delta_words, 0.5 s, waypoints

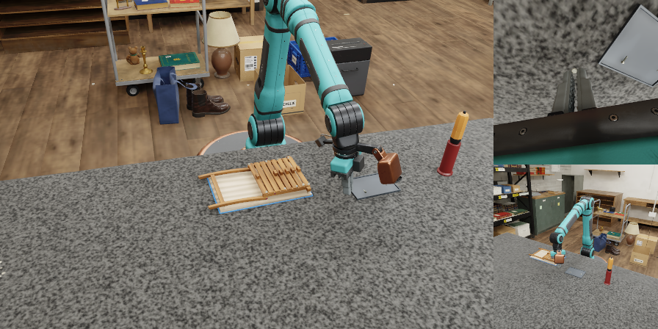R 290 792 982, 17 99 -4, 54 -6 84, 6. Base. Camera 855, 0 58 81, 100 0 0

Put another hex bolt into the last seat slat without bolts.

R left 101 up 9 away 13 tipaway 16 cw 26 tipleft 18 close 6 B500500500
